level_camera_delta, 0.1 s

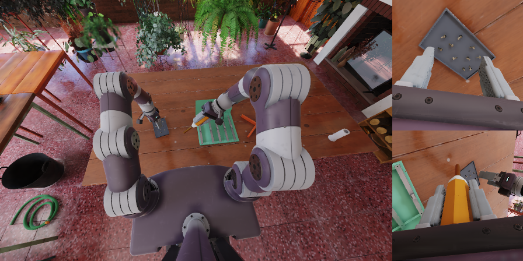R 15 565 377, -64 76 -8, -76 -64 -9, 35. L -264 717 466, 0 100 0, -78 0 62, 70. Base. Camera 1568, 0 87 50, 100 0 0

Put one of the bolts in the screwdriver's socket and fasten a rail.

R500499500500500500490 L493505507500543500500 B500500500
